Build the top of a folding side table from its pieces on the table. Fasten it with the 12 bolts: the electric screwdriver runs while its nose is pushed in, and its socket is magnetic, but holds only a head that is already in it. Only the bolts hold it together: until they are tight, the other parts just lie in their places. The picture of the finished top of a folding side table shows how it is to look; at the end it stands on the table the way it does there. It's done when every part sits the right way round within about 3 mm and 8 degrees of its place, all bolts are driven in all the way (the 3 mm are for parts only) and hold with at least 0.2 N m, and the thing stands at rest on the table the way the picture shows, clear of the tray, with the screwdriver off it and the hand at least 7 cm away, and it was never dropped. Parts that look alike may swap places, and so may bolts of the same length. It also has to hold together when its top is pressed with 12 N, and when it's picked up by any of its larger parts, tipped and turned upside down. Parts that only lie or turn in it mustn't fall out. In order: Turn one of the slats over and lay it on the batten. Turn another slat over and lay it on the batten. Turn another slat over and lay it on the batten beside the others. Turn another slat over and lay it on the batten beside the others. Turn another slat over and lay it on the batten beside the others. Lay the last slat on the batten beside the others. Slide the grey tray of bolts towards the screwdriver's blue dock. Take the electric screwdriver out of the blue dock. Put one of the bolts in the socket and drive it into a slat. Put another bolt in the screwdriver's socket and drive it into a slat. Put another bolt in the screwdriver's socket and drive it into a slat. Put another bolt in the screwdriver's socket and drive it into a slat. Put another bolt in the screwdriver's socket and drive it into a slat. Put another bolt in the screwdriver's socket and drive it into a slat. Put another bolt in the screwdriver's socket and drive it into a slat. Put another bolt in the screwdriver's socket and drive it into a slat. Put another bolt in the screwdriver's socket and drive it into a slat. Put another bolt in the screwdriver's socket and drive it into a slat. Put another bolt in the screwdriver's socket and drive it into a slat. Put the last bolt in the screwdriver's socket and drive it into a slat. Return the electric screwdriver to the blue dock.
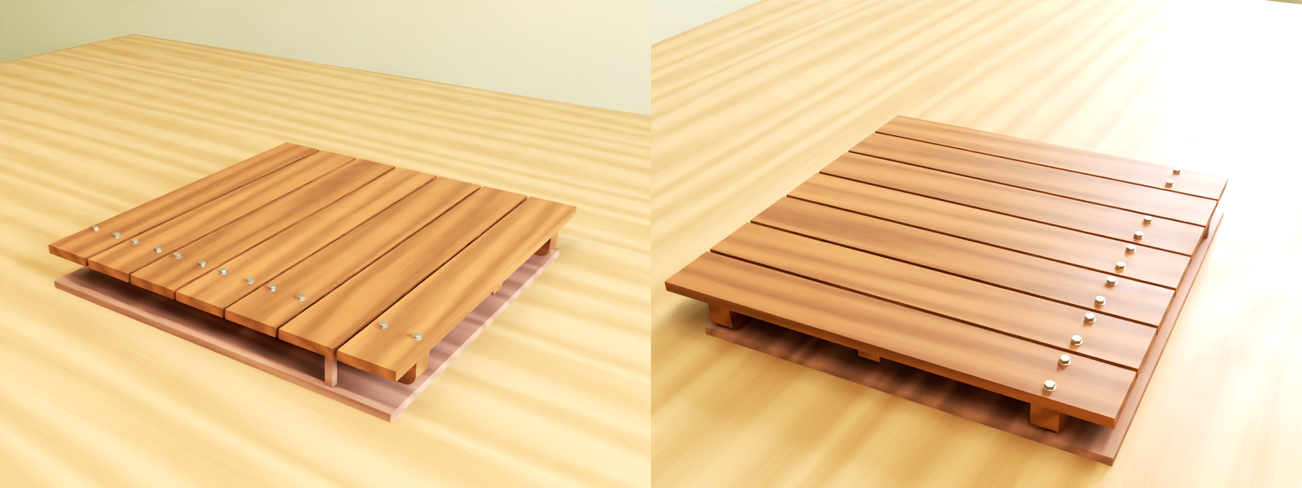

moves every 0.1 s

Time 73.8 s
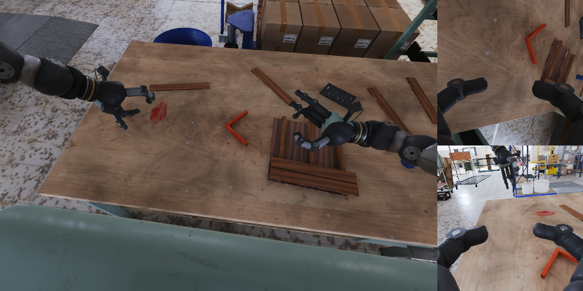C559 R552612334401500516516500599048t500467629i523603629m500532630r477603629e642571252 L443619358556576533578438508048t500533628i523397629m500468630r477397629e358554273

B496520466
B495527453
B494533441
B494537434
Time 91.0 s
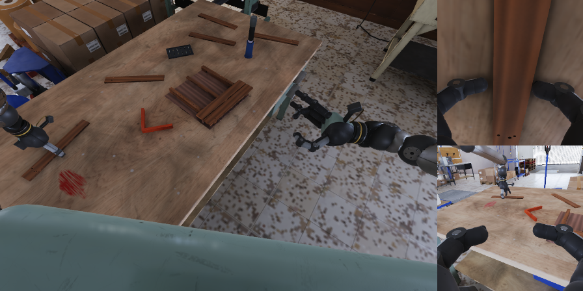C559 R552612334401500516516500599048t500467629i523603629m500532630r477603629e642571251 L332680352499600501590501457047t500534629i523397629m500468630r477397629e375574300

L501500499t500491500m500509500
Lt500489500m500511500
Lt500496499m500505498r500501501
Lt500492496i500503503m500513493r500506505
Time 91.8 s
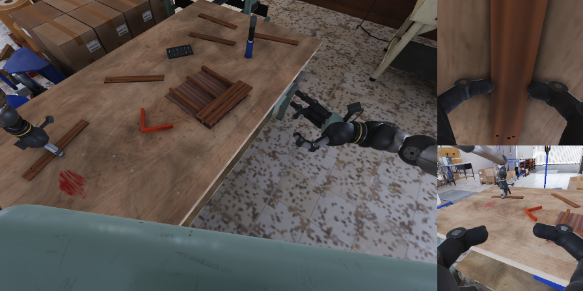C559 R552612334401500516516500599048t500467629i523603629m500532630r477603629e642571251 L332680353499600501590501457035t500528629i523402633m500475629r477402633e374574299

Li500506505m500523489r500506505
Li500507505r500506505
Li500508506r500506505
L502501498499500499500t500484492r500508506
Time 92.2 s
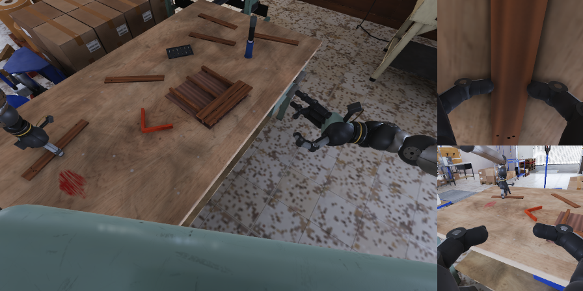C559 R552612334401500516516500599048t500467629i523603629m500532630r477603629e642571251 L331680353498600501590502457035t500527629i523404635m500475629r477404635e374574299

hold
hold
hold
L503500496
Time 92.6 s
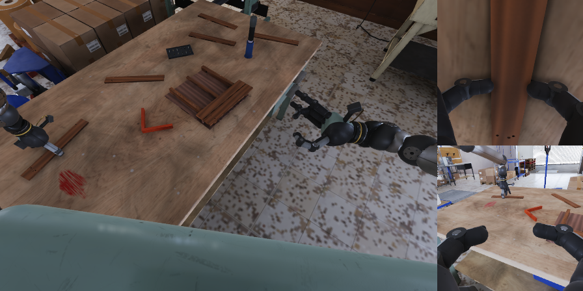C559 R552612334401500516516500599048t500467629i523603629m500532630r477603629e642571251 L331679353497600501590503457035t500527629i523406636m500475630r477406636e374574299

L503498496
L503494497
R500498499 L503487497
R500498499 L503478497
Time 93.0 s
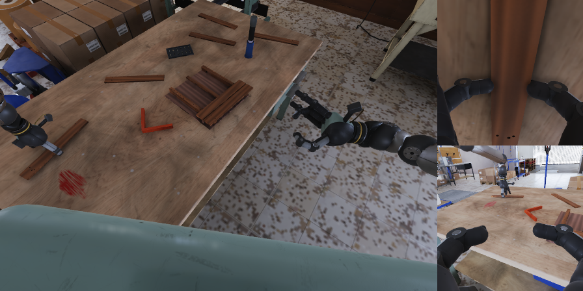C559 R552612334401500516516500599048t500467629i523603629m500532630r477603629e643571251 L332677353499600500590501457035t500527629i523410639m500475630r477410640e374572298

R499499499 L502467497
R498500499 L507462497500504498500
R498499499 L516464497499512495500
R498499499 L524470497499518493500
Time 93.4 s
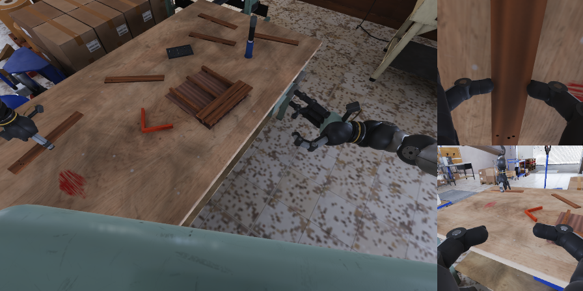C559 R551612334401500516516500599048t500467629i523603629m500532630r477603629e643571251 L335663352502600500586498450035t500527629i523411640m500475630r477411640e368564293

R498500500 L531479498500522492500
R497500500 L534486498501525491500
R497500499 L535488498501525490500
R496500499 L534489497502524490500
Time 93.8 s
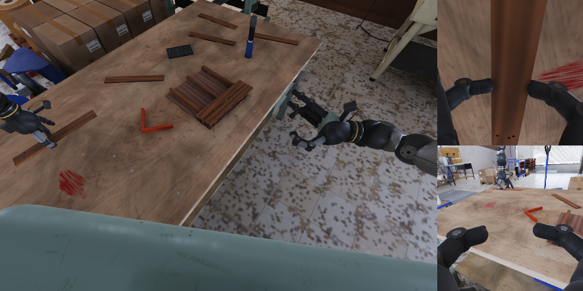C559 R549612335401500516516500599048t500467629i523603629m500532630r477603629e642571252 L349656352514599498563489423035t500527629i523411640m500475630r477411640e366561289

R495500500 L535488497503525490500
R495499500 L535488496504525490500
R495499499 L534488497505524490500
R495499499 L535488497505524490500
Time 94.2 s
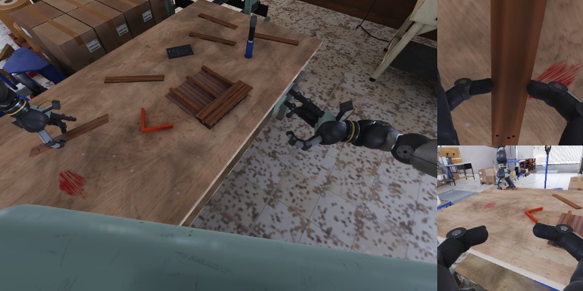C559 R547612335401500516516500599048t500467629i523603629m500532630r477603629e642572253 L364651351527596496528488405035t500527629i523411640m500475630r477411640e364559286

R494499500 L535488496506524490500
R493499500 L535488497507524489500e499495498
R493500500e498502505 L534489497508523489500
R493499500 L535486497509523488500m500523489e499497499
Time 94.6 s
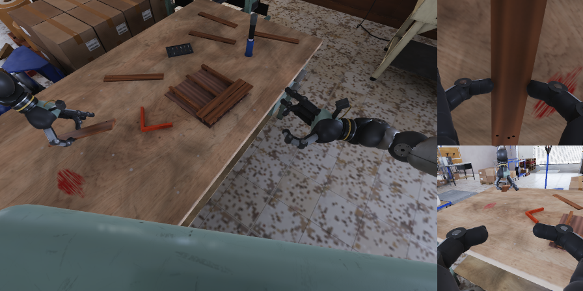C559 R544610335401500516516500599048t500467629i523603629m500532630r477603629e641572254 L377646350538592494496495400035t500527629i523411640m500475630r477411640e363555285

R493498500e497499507 L534487496510523489500t500484492
R492501500 L533491495510522489500e500504499
R492498501 L534488499511521488500
R491502500 L533491497511521489500
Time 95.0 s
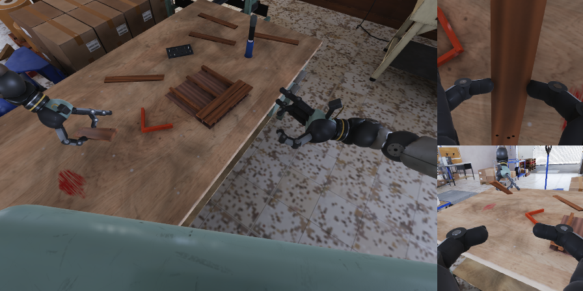C559 R540611336401500516516500599048t500467629i523603629m500532630r477603629e641573256 L394641348552585491460515410035t500527629i523411640m500475630r477411640e363556284

R492499500 L534488498513521489500
R493499500 L534489497514520488500
R493499500 L534488497514520488500
R493499500 L533488497514519489500
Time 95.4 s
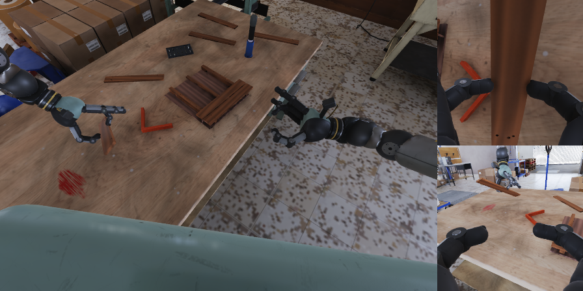C559 R537611337401500516516500599048t500467629i523603629m500532630r477603629e640574258 L409636348563577490439540432035t500527629i523411640m500475630r477411640e363557283

R493500500 L534489497515518488500
R493500500 L534489497516518488500
R493499500 L534489496517518488500
R494499500 L535488497517517488500
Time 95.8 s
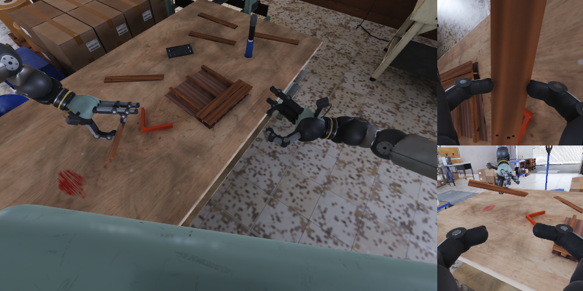C559 R533611337401500516516500599048t500467629i523603629m500532630r477603629e639575260 L424632347573568488433565463035t500527629i523411640m500475630r477411640e362557283

R494500499 L534489497517515488500
R494500500 L534489497518515487500
R495499500 L533489497518514488500
R495499500 L534488497519514488500
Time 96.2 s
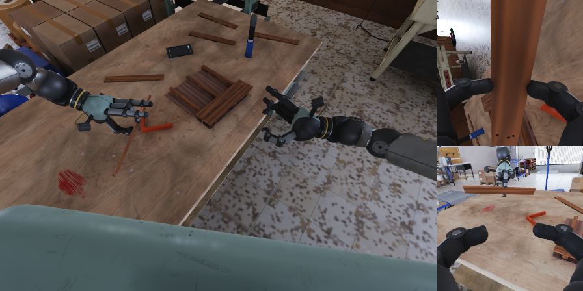C559 R531611338401500516516500599048t500467629i523603629m500532630r477603629e638576261 L439627346581557486442581497035t500527629i523411640m500475630r477411640e362558283

R495499500 L535488497520513487500
R495499500e497499506 L535489497521513487500
R495499500 L534489497521512487500t500484491
R496499500 L534490497521511487500
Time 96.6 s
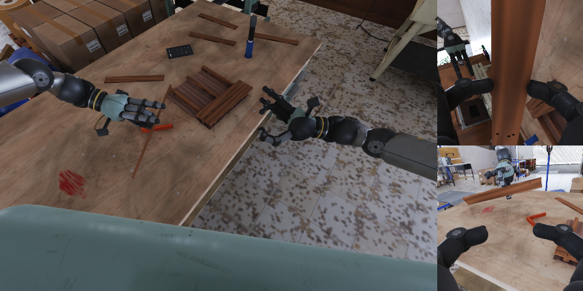C559 R528612338401500516516500599048t500467629i523603629m500532630r477603629e637577263 L454623345588545485462586533034t500527629i523411640m500475630r477411640e363560285

R496500499 L534490496521510488500
R496499499 L534489496521509487500
R497500499 L534489497522508487500
R497500500 L534489497522507487500
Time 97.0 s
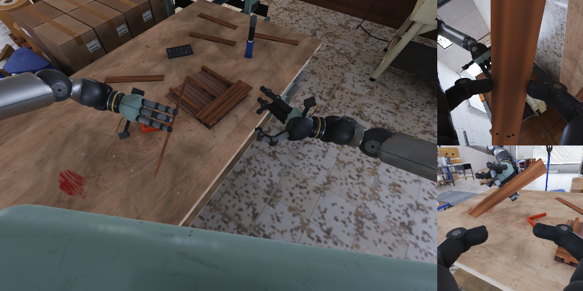C559 R527612338401500516516500599048t500467629i523603629m500532630r477603629e637577264 L469618344593532484484576564034t500527629i523411640m500475630r477411640e365563288

R497499500 L535489497522507487500
R497499499 L534489497523506487500e509507514
R497499499 L535488497523505487500
R497499499 L535489497523504487500
